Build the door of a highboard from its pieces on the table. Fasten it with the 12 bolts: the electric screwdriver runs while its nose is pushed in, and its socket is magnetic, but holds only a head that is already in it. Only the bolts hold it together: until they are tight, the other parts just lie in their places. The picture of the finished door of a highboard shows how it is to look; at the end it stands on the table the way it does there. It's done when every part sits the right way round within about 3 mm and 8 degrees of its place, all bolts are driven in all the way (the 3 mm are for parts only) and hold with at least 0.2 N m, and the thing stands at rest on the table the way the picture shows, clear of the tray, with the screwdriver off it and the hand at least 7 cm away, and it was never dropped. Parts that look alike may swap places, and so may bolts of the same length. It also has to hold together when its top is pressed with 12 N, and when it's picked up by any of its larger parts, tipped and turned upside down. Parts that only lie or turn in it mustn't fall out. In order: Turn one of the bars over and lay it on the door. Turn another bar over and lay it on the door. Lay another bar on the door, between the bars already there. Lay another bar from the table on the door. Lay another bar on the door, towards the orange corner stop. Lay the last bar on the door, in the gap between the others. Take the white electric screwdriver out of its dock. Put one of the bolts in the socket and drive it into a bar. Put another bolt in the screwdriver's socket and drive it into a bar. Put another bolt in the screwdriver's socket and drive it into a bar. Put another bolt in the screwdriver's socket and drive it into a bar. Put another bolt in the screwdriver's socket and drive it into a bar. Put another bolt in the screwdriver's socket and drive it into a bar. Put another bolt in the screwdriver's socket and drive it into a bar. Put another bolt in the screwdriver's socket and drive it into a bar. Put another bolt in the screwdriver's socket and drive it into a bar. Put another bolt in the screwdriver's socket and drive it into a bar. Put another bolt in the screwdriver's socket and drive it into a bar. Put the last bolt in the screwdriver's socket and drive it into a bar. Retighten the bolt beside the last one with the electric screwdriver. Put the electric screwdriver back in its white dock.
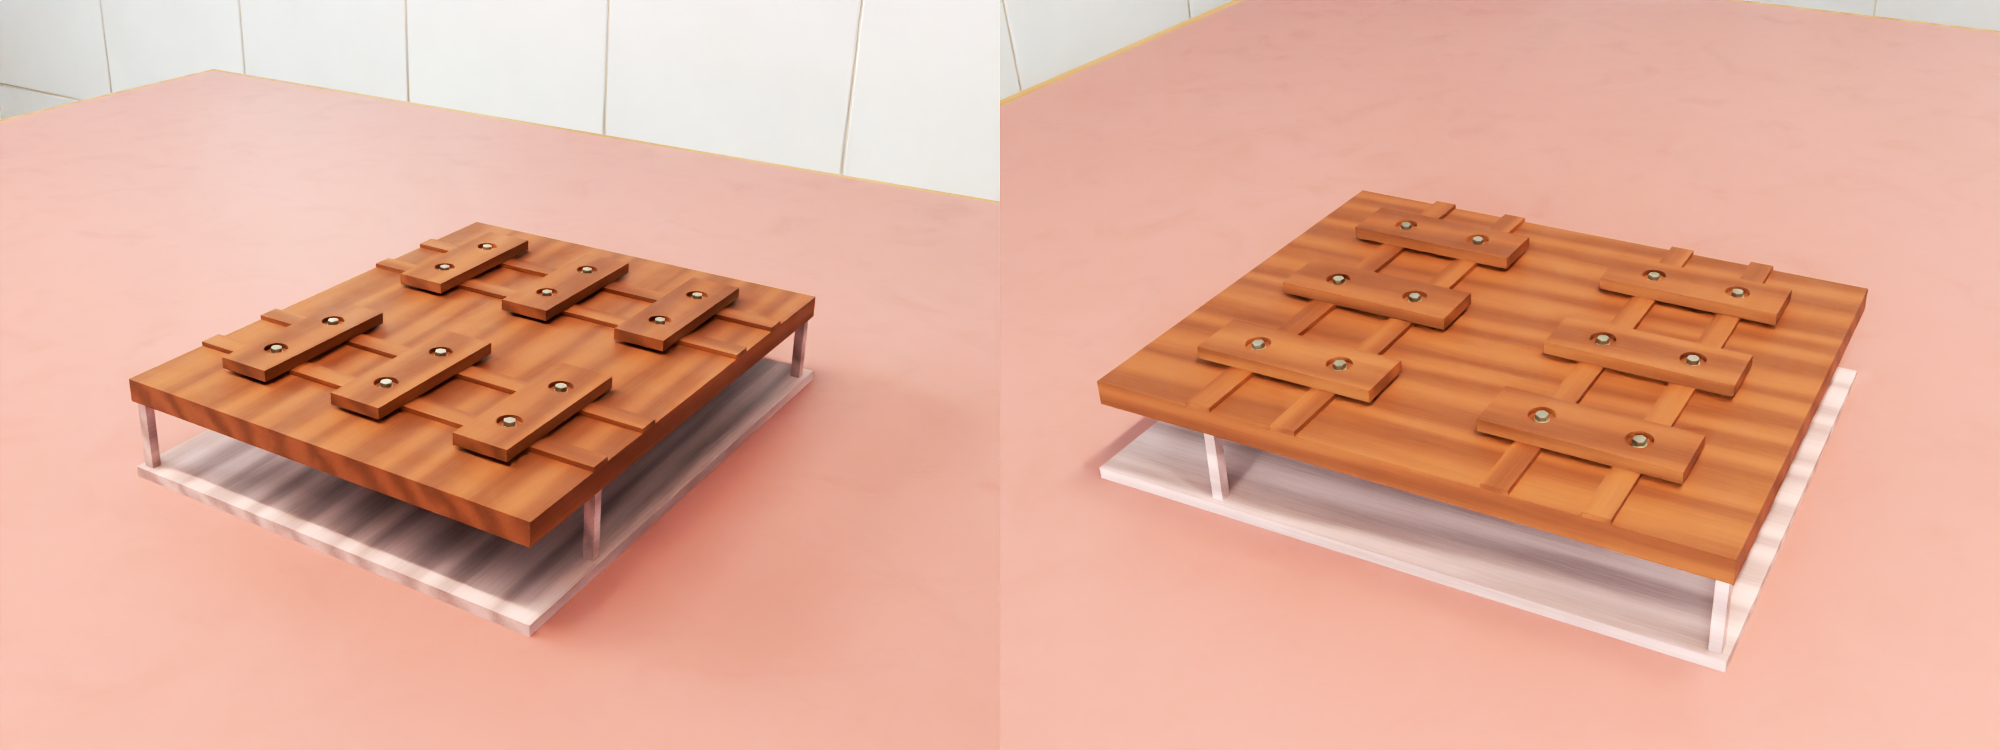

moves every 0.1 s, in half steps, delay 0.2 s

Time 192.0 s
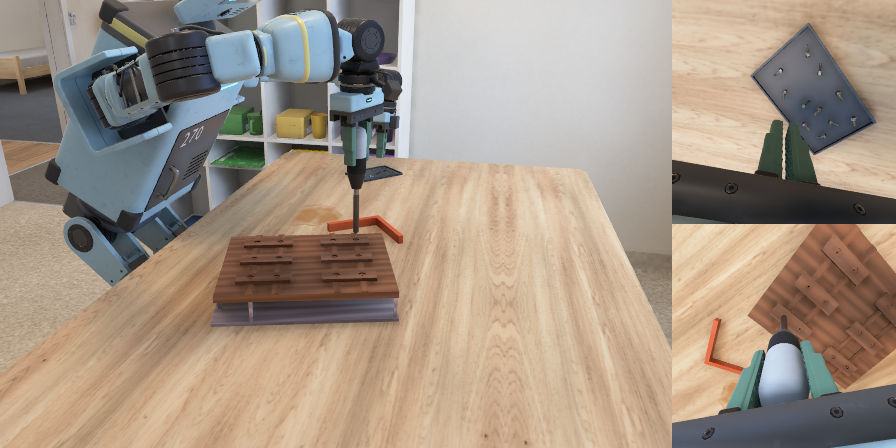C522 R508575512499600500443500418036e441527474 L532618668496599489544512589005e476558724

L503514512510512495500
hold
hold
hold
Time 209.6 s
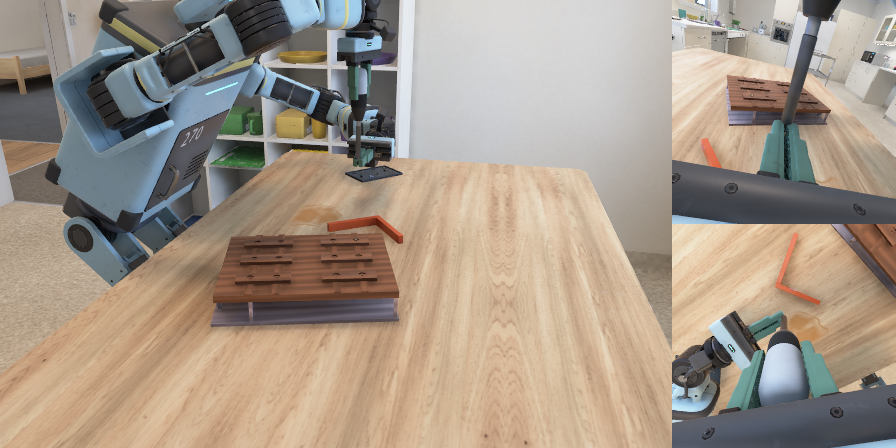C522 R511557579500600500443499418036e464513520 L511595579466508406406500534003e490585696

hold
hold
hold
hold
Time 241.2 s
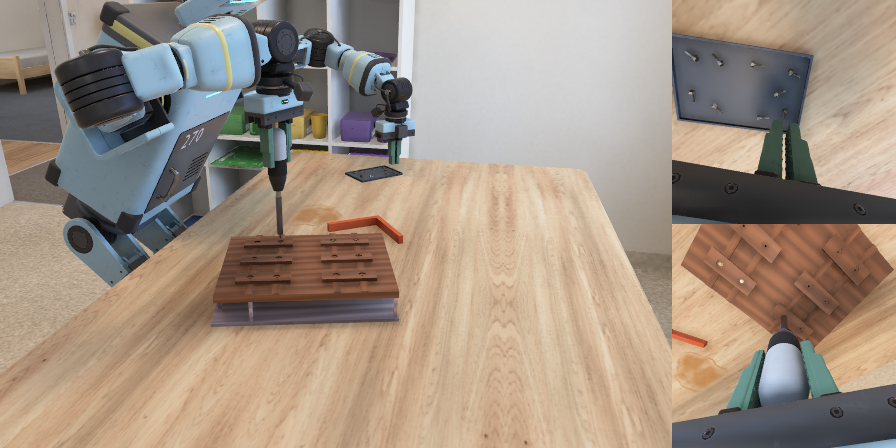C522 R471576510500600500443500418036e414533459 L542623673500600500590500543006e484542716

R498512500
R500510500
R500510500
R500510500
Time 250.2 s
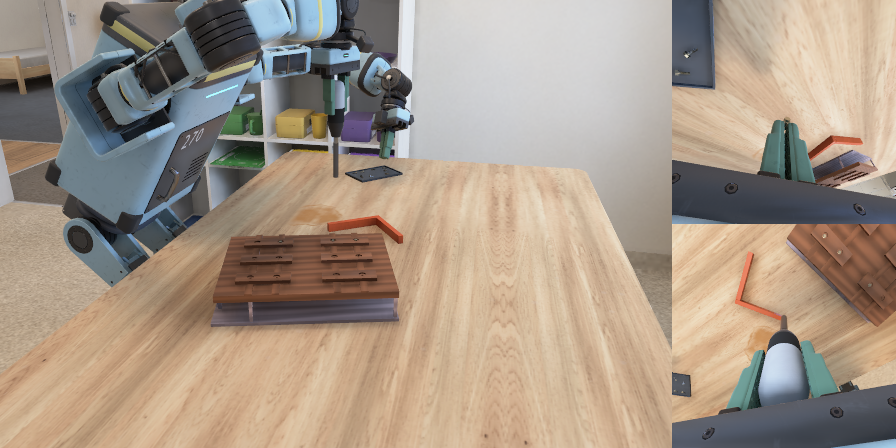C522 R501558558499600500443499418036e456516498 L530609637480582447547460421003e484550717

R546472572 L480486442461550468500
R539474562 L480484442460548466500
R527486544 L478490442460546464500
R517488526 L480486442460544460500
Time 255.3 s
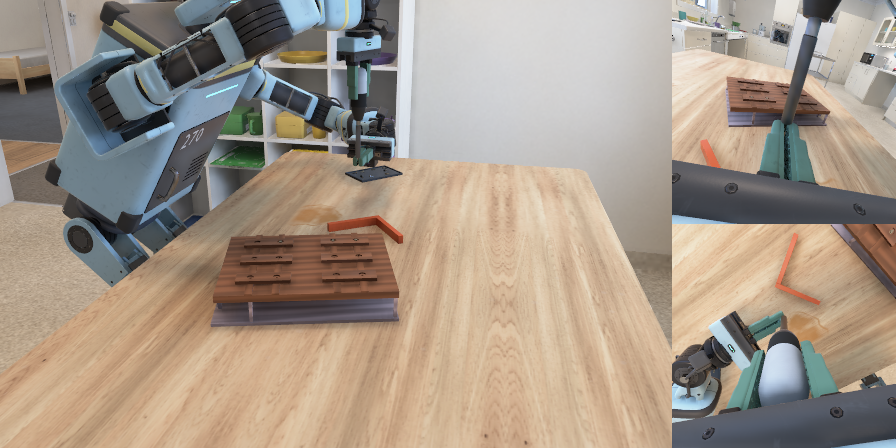C522 R511557579499600500443499418036e465515520 L511595579466508406406500534003e488590696

L500498500
L500496500
hold
hold
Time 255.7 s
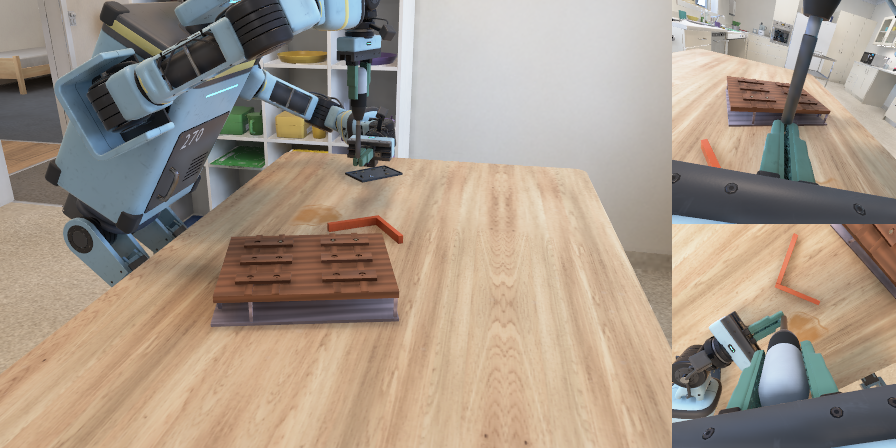C522 R511557579500600499443499418036e465515520 L511595579466508406406500534003e488590696

hold
hold
L500498500
hold
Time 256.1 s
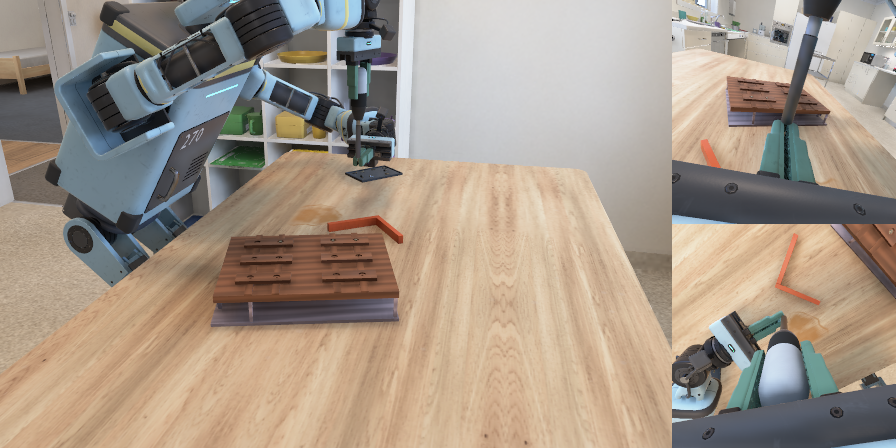C522 R511557579500600499443499418036e465515520 L511595579466508406406500534003e488590696

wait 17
R500502500
R500498500
R500496500 L500496500498500500515
hold
L498500500500500500500
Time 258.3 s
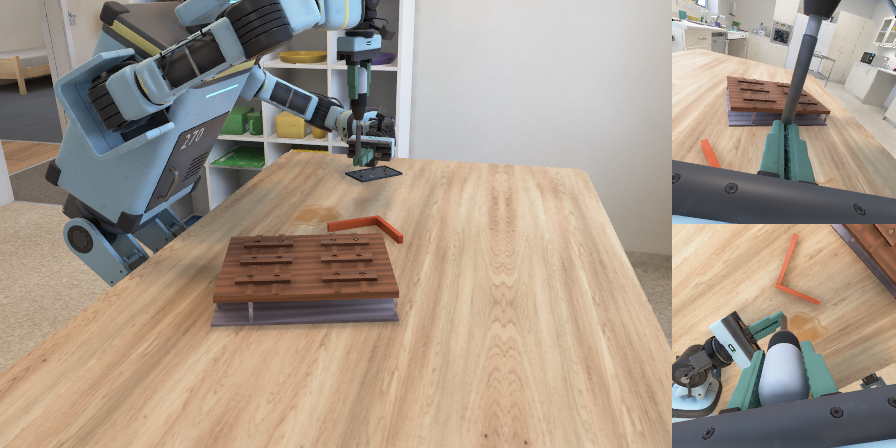C522 R511556579500600500443499418036e465515520 L511594579466508406406500534003e488590696

L498502500
R500492498 L503502506
R500482498 L506502516
R493478493 L509502529502500496500
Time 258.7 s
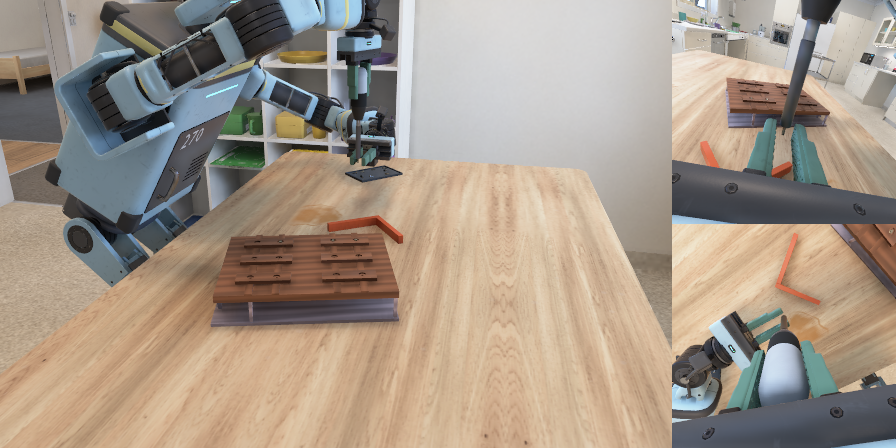C522 R511557579499600500443499418036e465515520 L511594579466507406406500534018e488590696

R480488478 L510502541503502490500
R467502457e478492446 L509508551508504477497
R453512436 L506516558512506459509
R442516424 L505520564516510442497
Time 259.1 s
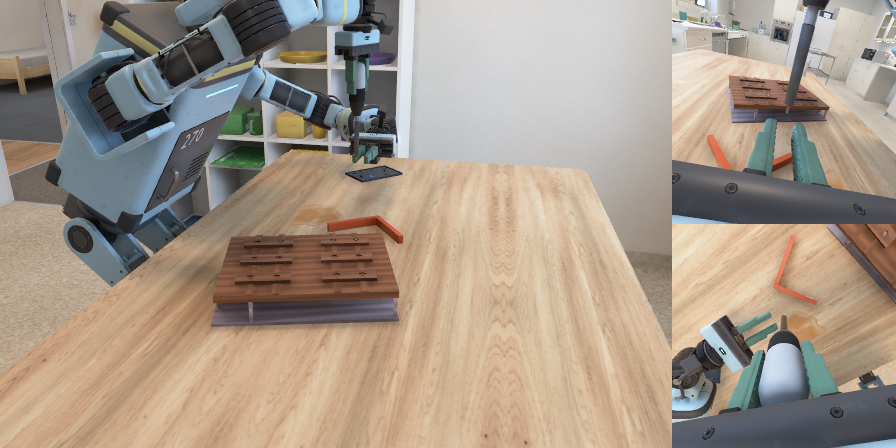C522 R508554576500600500443500418036e462513514 L513595586466511407406505535017e486587702

R437518418 L503522570520516436500
R437518418e448512409 L504522574522520435500e488452541
R437518416 L506522576522524437497
R435518416 L506522576522530439500
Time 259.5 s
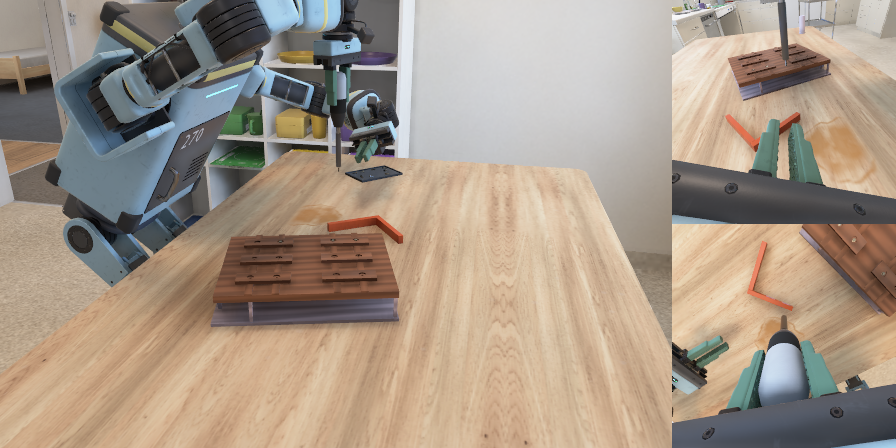C522 R496558559500600500443500418036e452515493 L514599601469537413420538546012e484578711

R437520416e432520421 L504524576522534441500
R437520416 L506522578524536443500
R437520416 L506522580525540447500
R437522416e415534436 L506520580527544449500
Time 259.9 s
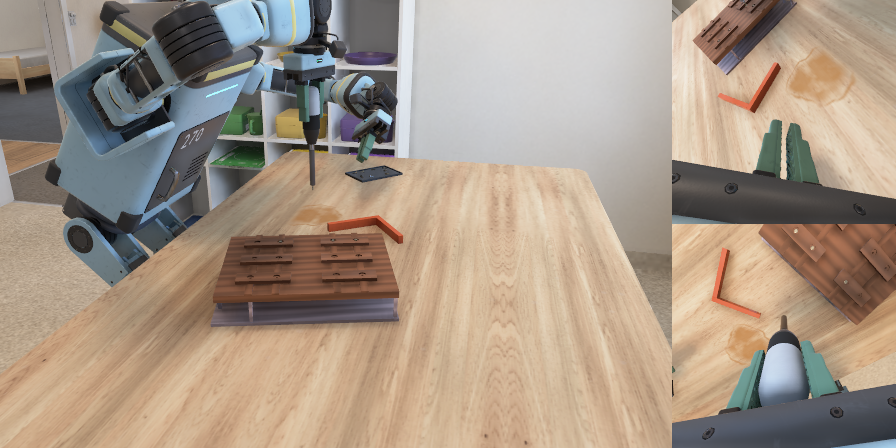C522 R482563540500600500443500418036e437520475 L515604618474565428457558569007e480570718

R439522416 L506520578527546453500e488474519
R442522420 L506520578530548457500
R446526427 L506524576530552461500
R456528440 L506532574533554465500
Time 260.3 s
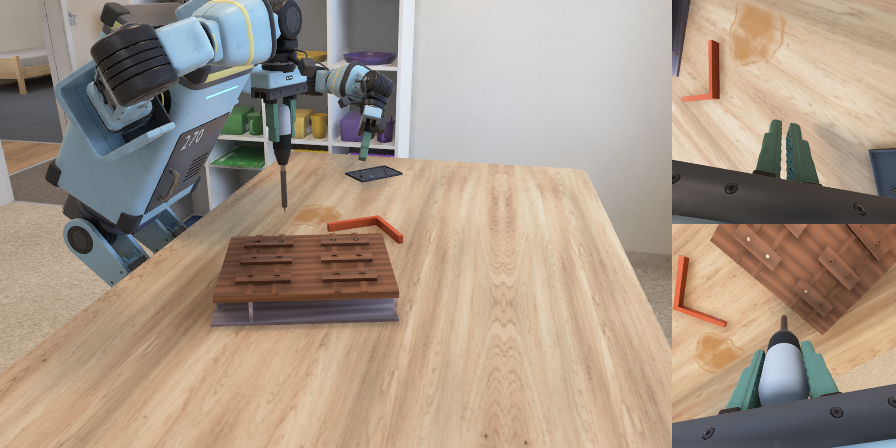C522 R469568522500600500443500418036e418528462 L516608636482586451505550586007e477565723

R470522459 L505534570533554468500
R482514478 L505538564533554472500
L506540556532552479500
L504538542529542485500
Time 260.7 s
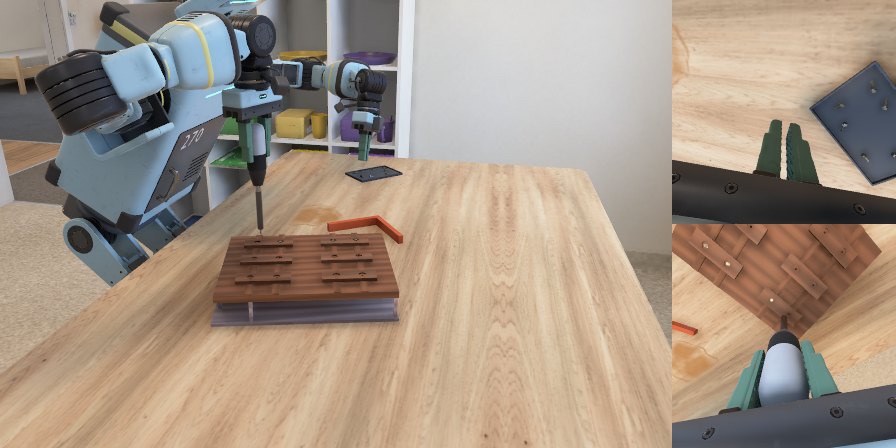C522 R460574510500600500443500418036e406535457 L517615652492597479551522583007e475564725

L503528526521528490500
L502518516512518495500
R500498500
L498502502502502500500
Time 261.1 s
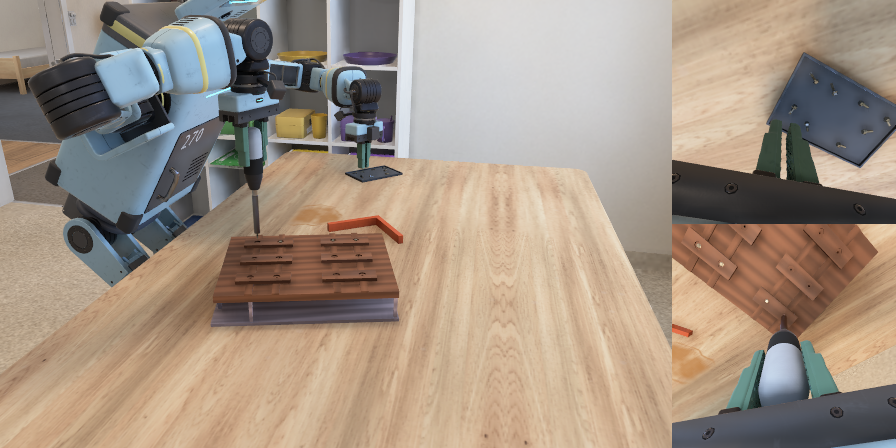C522 R460574510500600500443500418036e406535457 L518623660499600499574501568007e475565724

hold
hold
hold
hold
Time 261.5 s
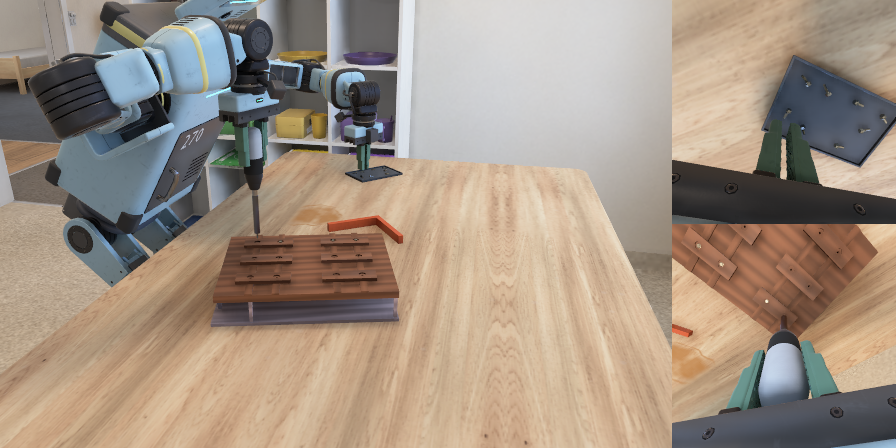C522 R460574510500600500443500418036e406535457 L518623660500600500575500566007e475565724

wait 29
R500500500
R498504500
R498508500
R500510500
R500510500
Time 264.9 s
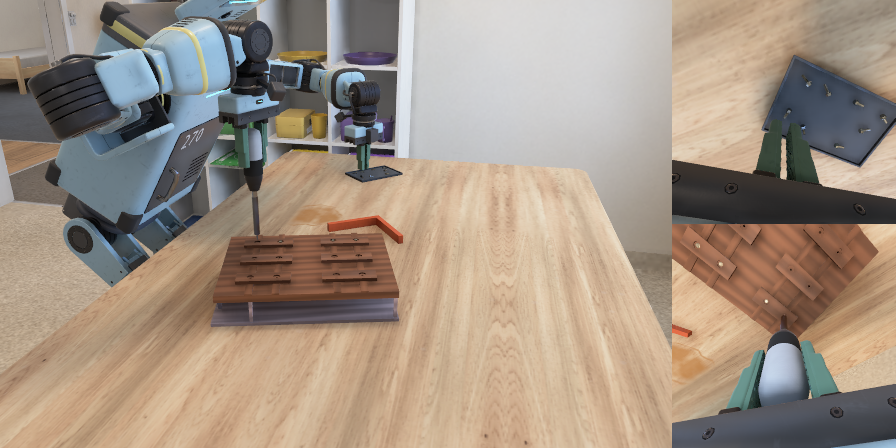C522 R459576510500600500443500418036e406536457 L518623660500600500575500566007e475565724

R500510500
R500510500
R500510500
R500508500
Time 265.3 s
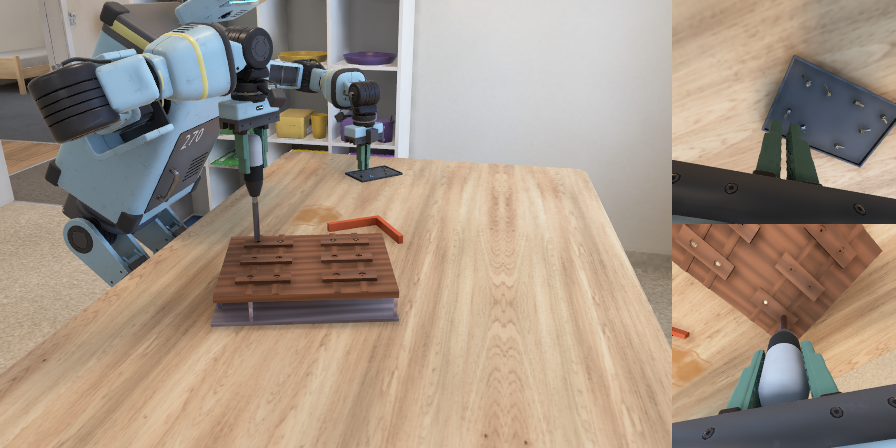C522 R459578510500600500443500418036e406537456 L518623660500600500575500566007e475565724

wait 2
R500504500
hold
R500506500
R500508500 L502504500500500500503
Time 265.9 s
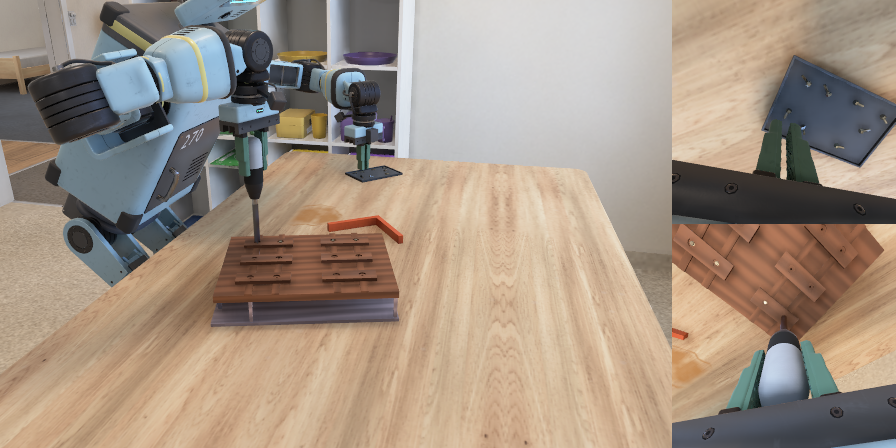C522 R459579510500600500443499418036e406537456 L518623660500600500575500566007e475565724

R500508500 L502514500
R500508500 L502524498
R500508500 L504528498
R500508500 L504526500
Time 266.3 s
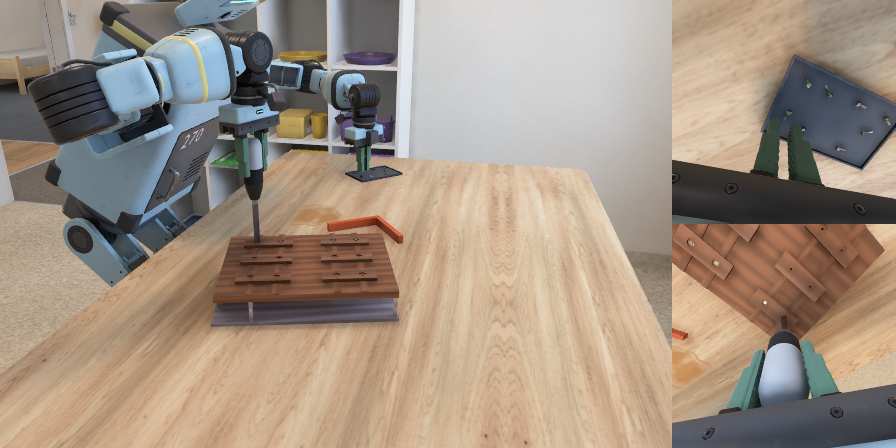C522 R459580510500600500443500418036e406537456 L518626660500600500575500566010e475566724

R500508500 L502518500
L500508500
R500508500 L500502498
hold
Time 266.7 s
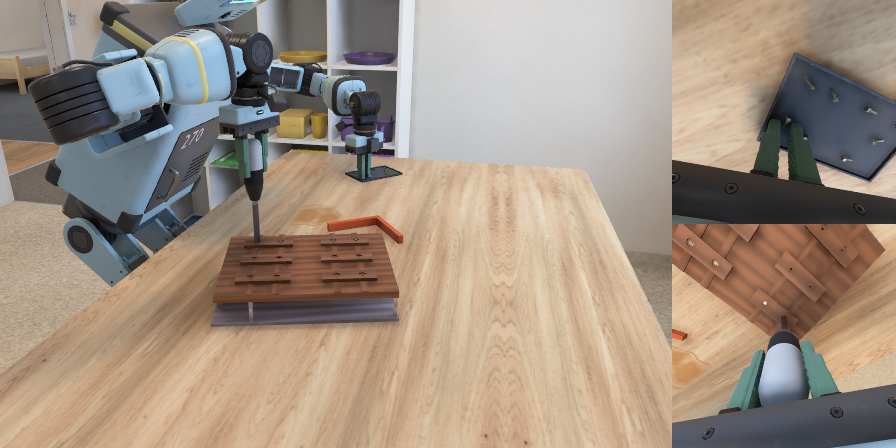C522 R459580510500600499443499418036e406538456 L519630660500600500575500566010e475568723

R500510500
L500500500
hold
hold
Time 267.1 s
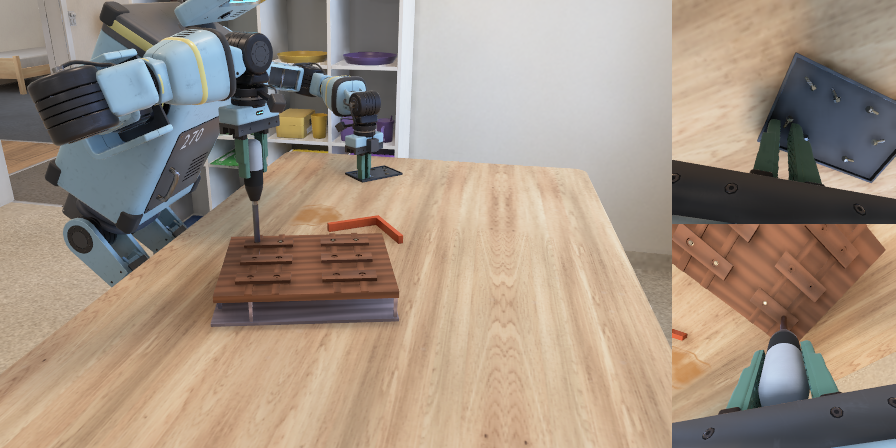C522 R459580510500600500443499418036e406538456 L518630660500600500575500566010e475568723

hold
hold
hold
hold
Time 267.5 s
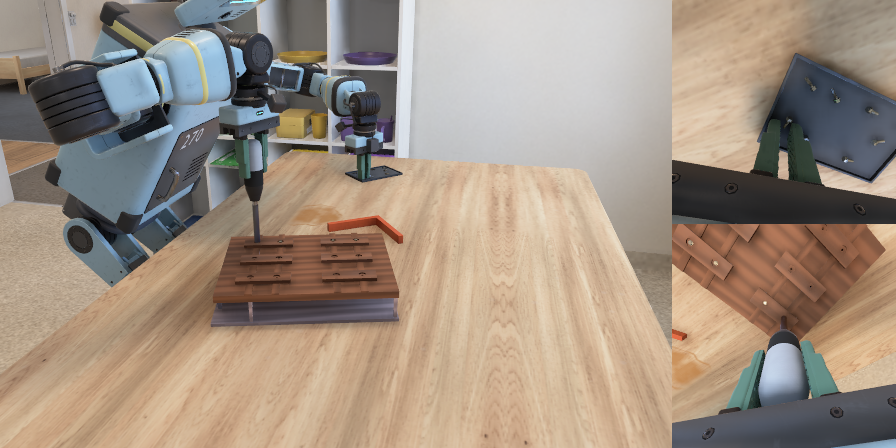C522 R459580510500600500443499418036e406538456 L518630660500600500575500566010e475568723

hold
R500508500
hold
R500510500
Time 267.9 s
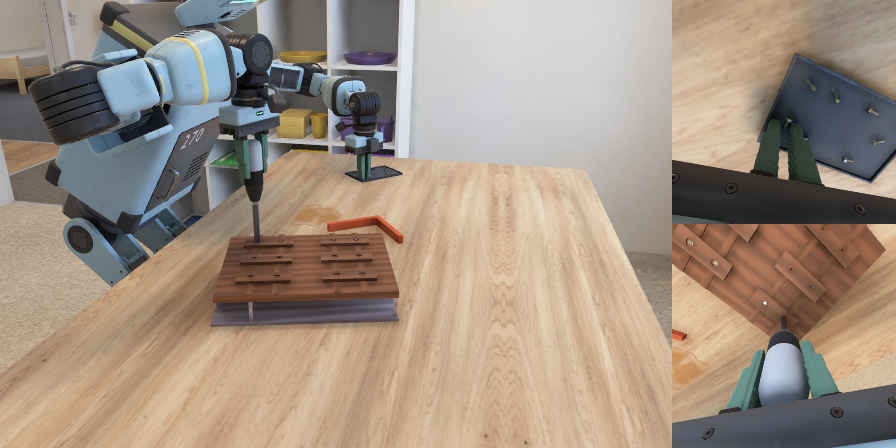C522 R459580510500600499443499418036e406538456 L518630660500600500575500566010e475568723

hold
hold
hold
hold
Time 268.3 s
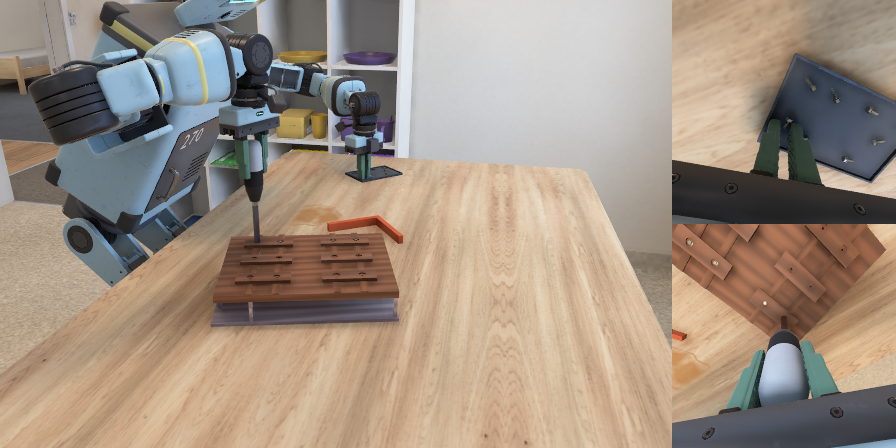C522 R459580510500600499443499418036e406538456 L519630660500600500575500566010e475568723

L502502500
L502504500
hold
L500502500
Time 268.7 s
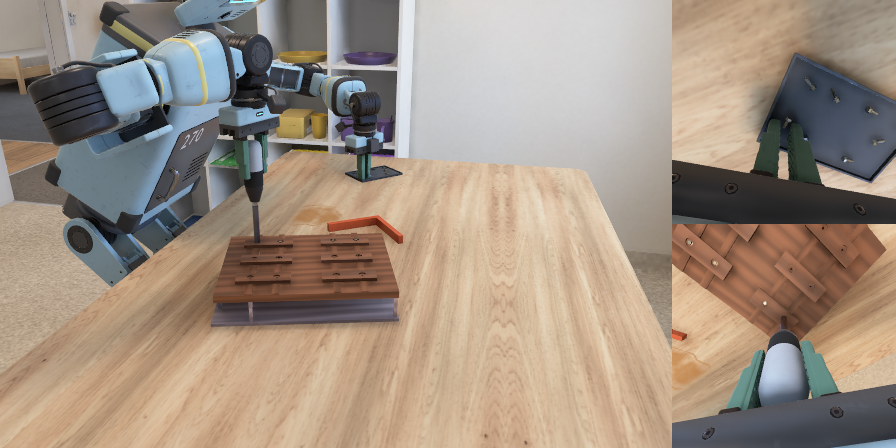C522 R459581510500600500443499418036e406538456 L519631660500600500575500566010e475568723

R500508500 L500502500500500500490
R500510500
hold
hold
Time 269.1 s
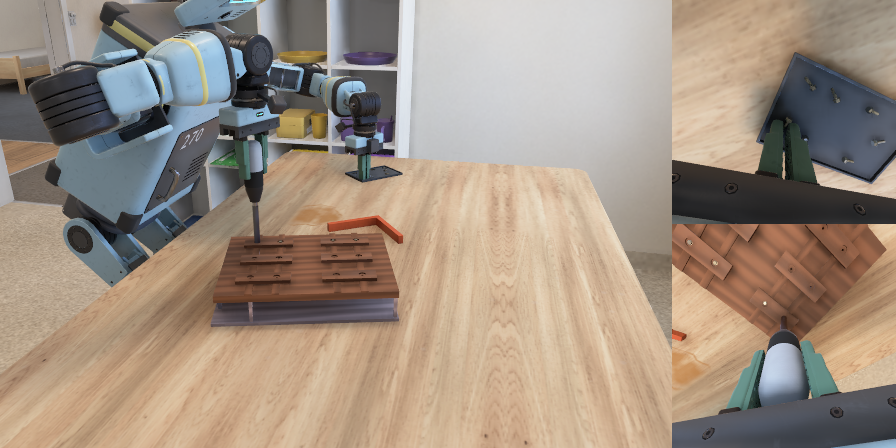C522 R459581510500600500443499418036e406538456 L519631660500600500575500566002e475568723

hold
hold
hold
hold
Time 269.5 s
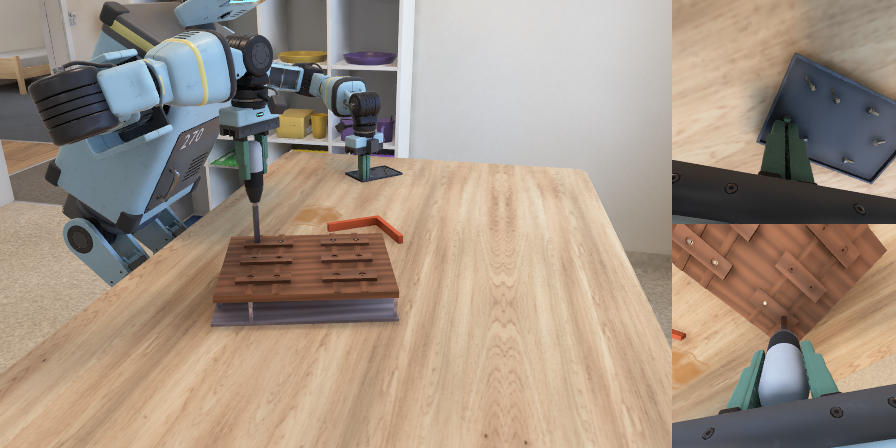C522 R459581510500600499444499417036e406538456 L519631660500600500575500566002e475568723

hold
L500502500500500500509
hold
hold
